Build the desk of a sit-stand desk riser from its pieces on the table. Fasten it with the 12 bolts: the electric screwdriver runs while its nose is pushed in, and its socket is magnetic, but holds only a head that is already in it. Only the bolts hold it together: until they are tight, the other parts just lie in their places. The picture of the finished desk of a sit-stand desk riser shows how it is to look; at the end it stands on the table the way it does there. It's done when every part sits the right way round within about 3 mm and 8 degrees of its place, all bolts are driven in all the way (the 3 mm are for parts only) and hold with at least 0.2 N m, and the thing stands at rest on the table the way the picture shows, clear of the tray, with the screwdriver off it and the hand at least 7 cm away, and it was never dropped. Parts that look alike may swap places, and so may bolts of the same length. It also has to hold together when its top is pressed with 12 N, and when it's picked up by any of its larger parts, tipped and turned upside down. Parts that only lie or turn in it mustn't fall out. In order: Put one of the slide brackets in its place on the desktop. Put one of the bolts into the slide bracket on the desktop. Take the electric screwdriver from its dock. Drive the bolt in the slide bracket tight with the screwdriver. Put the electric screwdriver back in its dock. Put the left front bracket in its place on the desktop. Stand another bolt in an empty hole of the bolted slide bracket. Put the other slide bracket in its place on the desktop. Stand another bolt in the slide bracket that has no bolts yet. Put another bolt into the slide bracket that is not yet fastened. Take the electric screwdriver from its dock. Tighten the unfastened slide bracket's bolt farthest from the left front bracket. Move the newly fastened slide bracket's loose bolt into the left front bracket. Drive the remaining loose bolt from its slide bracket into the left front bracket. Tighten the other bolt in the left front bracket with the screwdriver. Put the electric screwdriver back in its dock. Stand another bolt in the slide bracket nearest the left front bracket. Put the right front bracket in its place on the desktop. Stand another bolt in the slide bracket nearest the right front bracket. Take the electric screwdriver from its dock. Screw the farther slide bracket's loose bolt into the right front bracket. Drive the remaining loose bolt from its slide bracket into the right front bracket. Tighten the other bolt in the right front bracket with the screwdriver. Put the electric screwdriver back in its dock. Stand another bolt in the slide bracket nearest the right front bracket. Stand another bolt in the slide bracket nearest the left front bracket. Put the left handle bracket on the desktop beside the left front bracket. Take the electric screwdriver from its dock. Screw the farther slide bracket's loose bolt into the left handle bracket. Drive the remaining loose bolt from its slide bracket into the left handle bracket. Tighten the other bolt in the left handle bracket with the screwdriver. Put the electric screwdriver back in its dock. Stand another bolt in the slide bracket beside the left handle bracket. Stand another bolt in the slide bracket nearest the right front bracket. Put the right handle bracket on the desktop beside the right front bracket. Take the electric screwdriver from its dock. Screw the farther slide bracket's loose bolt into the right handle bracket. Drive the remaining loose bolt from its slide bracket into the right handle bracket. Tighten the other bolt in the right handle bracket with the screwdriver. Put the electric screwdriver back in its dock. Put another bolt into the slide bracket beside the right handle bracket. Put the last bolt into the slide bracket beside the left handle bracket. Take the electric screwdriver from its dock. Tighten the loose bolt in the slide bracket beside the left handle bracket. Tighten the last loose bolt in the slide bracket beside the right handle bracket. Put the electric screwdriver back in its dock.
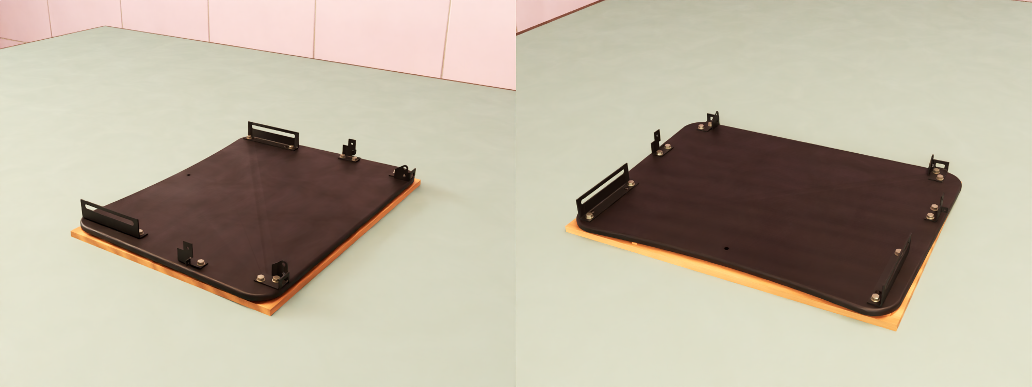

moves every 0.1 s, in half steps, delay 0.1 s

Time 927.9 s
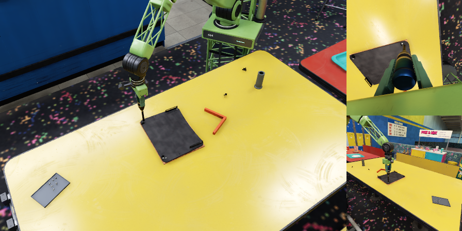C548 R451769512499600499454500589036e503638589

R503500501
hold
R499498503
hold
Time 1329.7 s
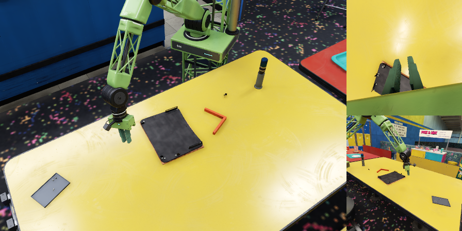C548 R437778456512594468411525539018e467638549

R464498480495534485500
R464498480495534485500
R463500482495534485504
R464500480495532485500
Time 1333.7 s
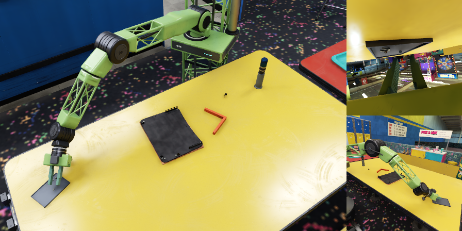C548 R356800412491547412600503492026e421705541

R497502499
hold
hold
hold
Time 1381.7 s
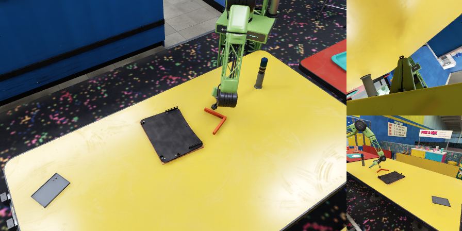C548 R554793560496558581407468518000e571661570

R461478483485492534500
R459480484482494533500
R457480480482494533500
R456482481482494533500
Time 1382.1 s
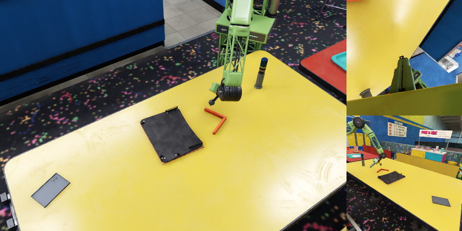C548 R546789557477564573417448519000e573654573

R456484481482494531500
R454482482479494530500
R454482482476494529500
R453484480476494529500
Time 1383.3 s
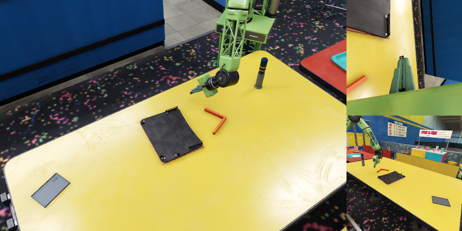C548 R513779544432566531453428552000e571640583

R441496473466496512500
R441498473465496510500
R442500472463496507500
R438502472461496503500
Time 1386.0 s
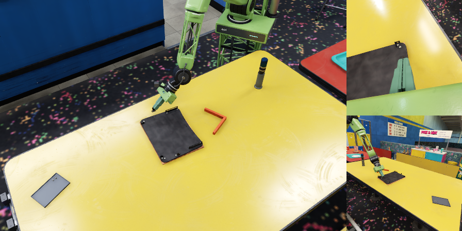C548 R463792521436569466455503589000e532648593

hold
hold
hold
hold
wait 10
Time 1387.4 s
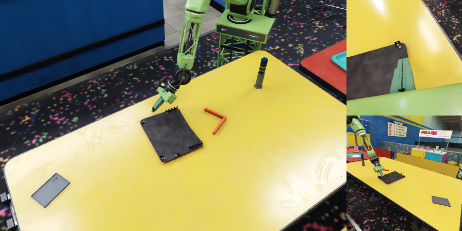C548 R463792521436569466455503589000e532648593

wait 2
R500502500
R500504500
R500508500
R500508500
R500508500
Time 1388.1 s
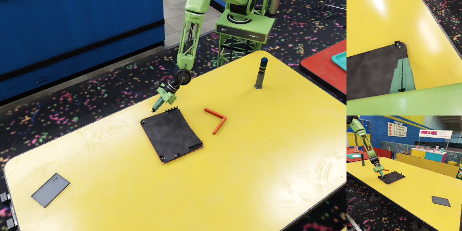C548 R463793521436569466455503589000e532649593

R500508500
R500510500
R500510500
R500510500
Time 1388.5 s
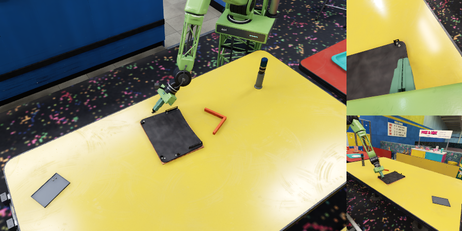C548 R463795521436569466455503589000e532650592

R500510500
R500510500
R500510500
R500512500
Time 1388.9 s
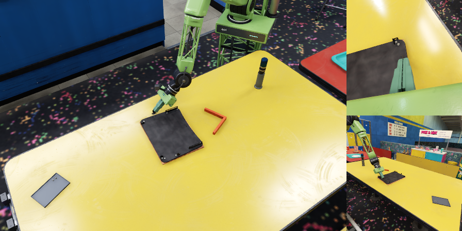C548 R463797521436569466455503589000e531652591

R501512502
R501512502
R500512500
R500512500500502500500
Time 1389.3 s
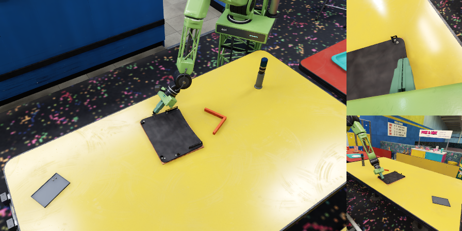C548 R463799522436569466455503589000e531654590

R500512500
R500510500
R500506500
R500504500
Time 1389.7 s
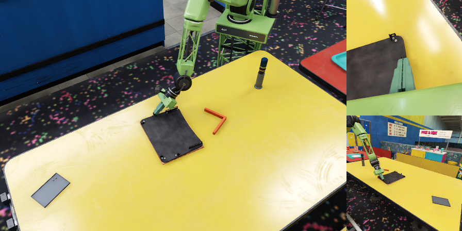C548 R463802522436569467456503590000e530656589

hold
R499504498
hold
R500504500
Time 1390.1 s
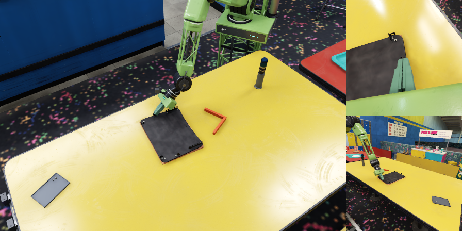C548 R463803522436569467456503590000e530656589

R500504500
R500506500
hold
R500500500
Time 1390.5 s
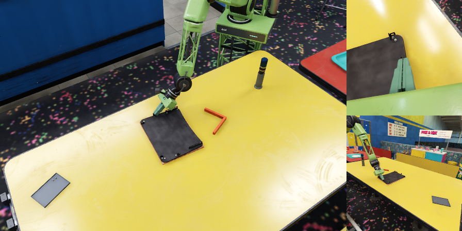C548 R463803522436569467456503590000e530657588

hold
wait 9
R500502500
R500502500500500500514
R500502500500500500503
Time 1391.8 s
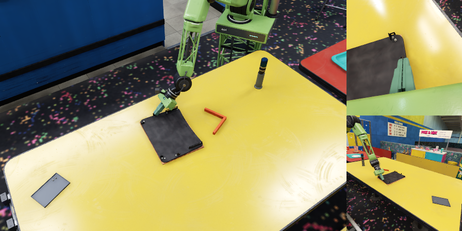C548 R463803522436569467456503590000e530657589

hold
hold
hold
hold
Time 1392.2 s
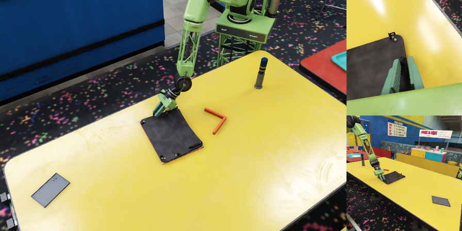C548 R463803522436569467456503590020e530657589

hold
hold
hold
hold
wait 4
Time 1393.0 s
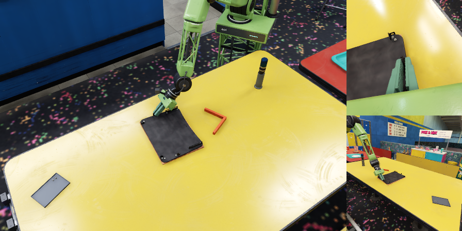C548 R463803522436569467456503590008e530657588

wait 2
R500494500
R501482502
R504472503
R503468501
R500474500
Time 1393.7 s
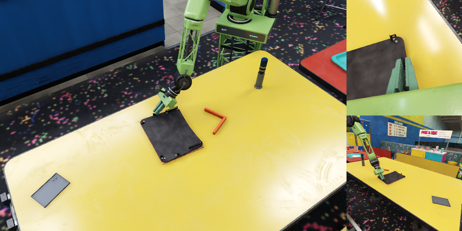C548 R463800522436569467456503590008e531654590

hold
hold
hold
hold
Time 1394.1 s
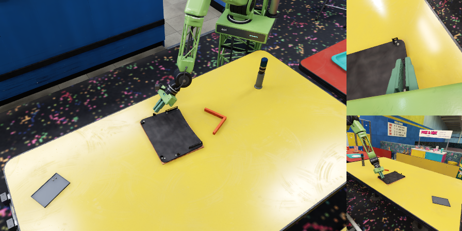C548 R463797522436569467456503590008e531651591

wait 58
R500498500
R500490500
R500478500
R500460500
R500450500
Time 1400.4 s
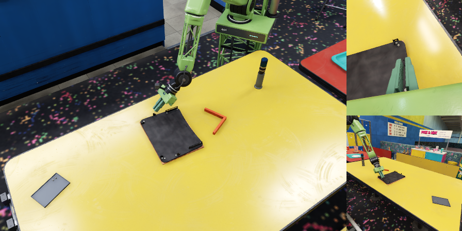C548 R463794522436569467456503590008e532650592

R503448501
R502452499
R502462499
R500474500
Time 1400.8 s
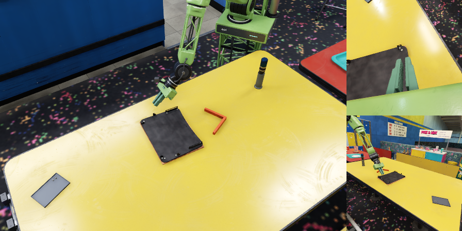C548 R463783522436569467456503590008e535642597

R501488502
hold
hold
hold
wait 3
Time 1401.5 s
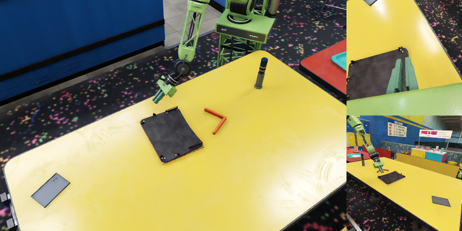C548 R464780522436569467456503590008e536640598

hold
B500500505
B500500518
B500500536
B500500551
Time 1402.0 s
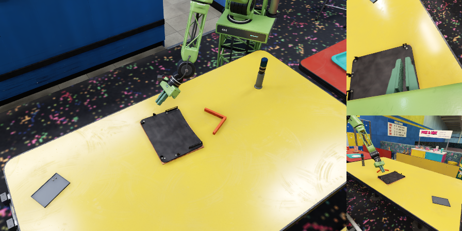C548 R471780517437569464453503588008e538640597

B500500559
B500500559
B500500552
B500500539
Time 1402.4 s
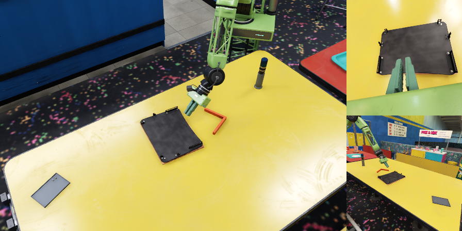C548 R510780496444569454439503579008e562640586

B500500521
hold
hold
hold
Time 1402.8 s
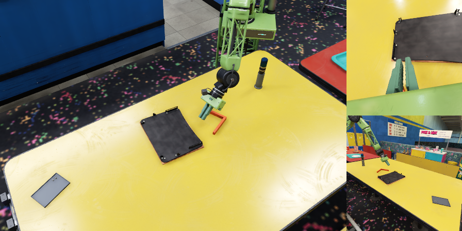C548 R523780491447569451434503576008e573640583

hold
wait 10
R501498502
R508488507500502500500
R517474516501504497506
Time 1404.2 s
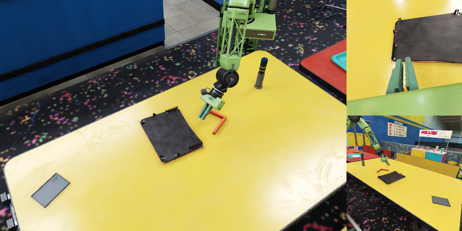C548 R523780491447569451435503576008e573639583

R530456530500506496500
R542444542501510493513
R552440553503512492500
R555440556503512492505
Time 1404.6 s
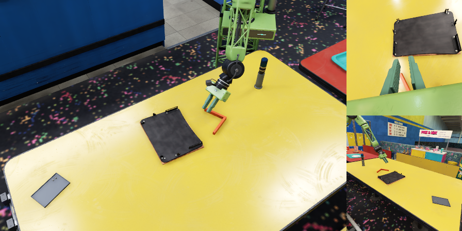C548 R531770498447571455439505579021e578631589

R559442558504514489500
R563446558503514488507
R564448560503514488500
R565452562505514487506
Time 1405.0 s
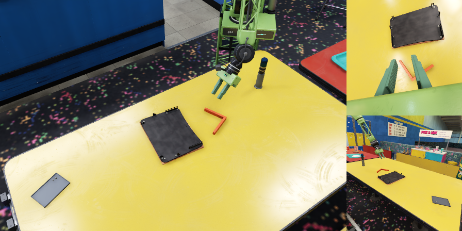C548 R544757511448576461447508585034e587617601

R567456566504512485500
R568460567504512485507
R566462568505514482500
R566466564505514482507
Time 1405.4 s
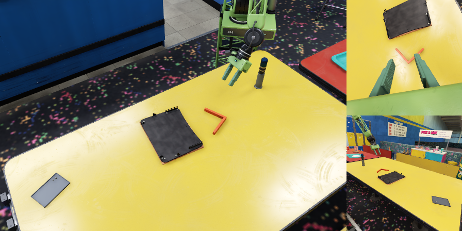C548 R558748525453582467457511589048e595605614

R570472567505512482500
R573480569506512480507
R574484571508512479500
R572486572508512479500
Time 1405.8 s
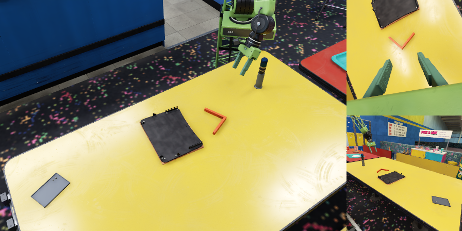C548 R573742539462589474467514593063e601596626

R574492571508512479500
R574500571509512478500
R576506570509512478500
R577512572511512477500
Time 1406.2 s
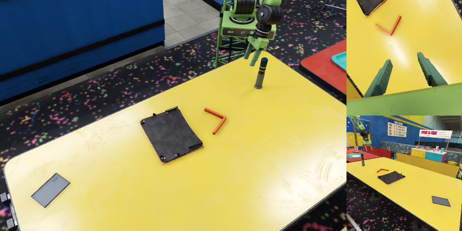C548 R589741555474595481477513597063e606590637

R575518573511512477500
R573522569511512477500
R573526569514512478500
R570530568515512480500
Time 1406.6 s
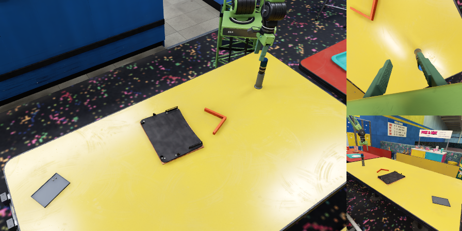C548 R605744570488599490488509599063e610588642

R560538556514510482500
R543544544512506488500
R523542525507504492500
R511534508
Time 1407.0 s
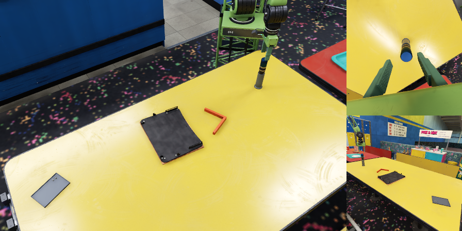C548 R617752581498600499495501600064e613589640

R502518499
hold
hold
hold
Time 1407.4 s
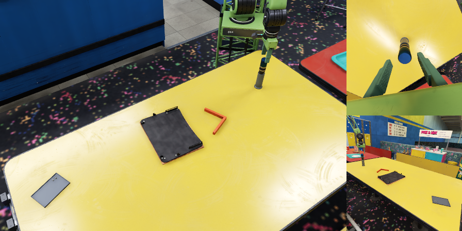C548 R617756581499600499495501600063e613591636

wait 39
R500500500502500499494
R498512501
R498526501500500500491
R499542503
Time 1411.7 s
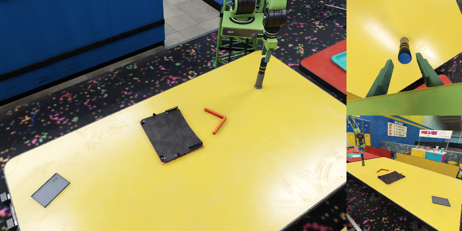C548 R617756581500600500495500600058e613591635

R502552504500500500496
R500554500
R499550498
R501542502
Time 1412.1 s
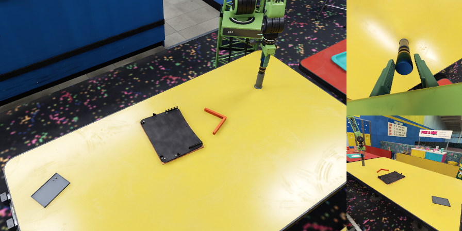C548 R617767581500600500495500600048e614597625

R501532502
R501518502
R500506500500500500503
hold
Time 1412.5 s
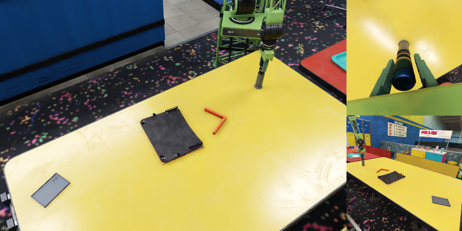C548 R617774582500600500495500600048e614601618

R499500498500500500460
R500500500500500500460
R500500500500500500460
R500500500500500500490
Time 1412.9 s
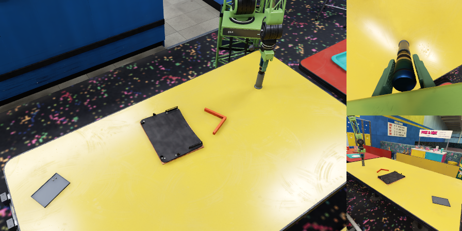C548 R617774581500600500495500600037e614602618

R499498503500500500490
R499498503500500500490
hold
hold
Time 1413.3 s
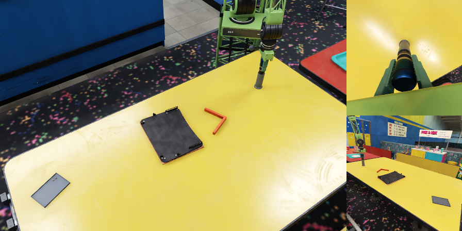C548 R617774581500600499495501600036e614602618

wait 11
R499496503
R501484502
R501464502
R502442499
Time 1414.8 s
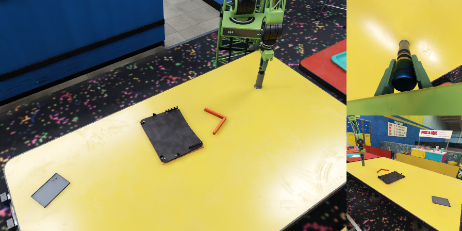C548 R617773581500600500495500600036e614601619

R501426497
R500416500
R498416501
R498424501
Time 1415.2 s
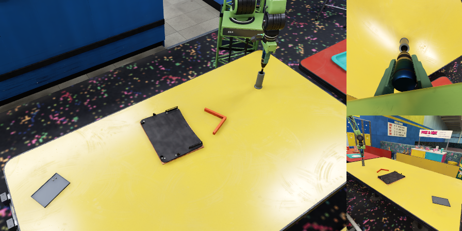C548 R617758581500600500495500600036e614592633

R500436500
R500450500
R501466502
R500484500
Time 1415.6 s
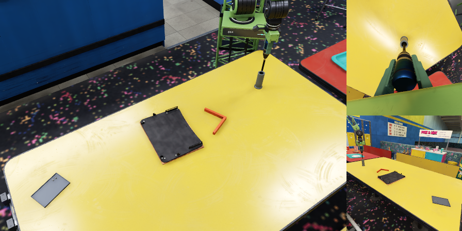C548 R617744581500600500495500600036e613586646

hold
hold
R500498500
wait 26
R500490500
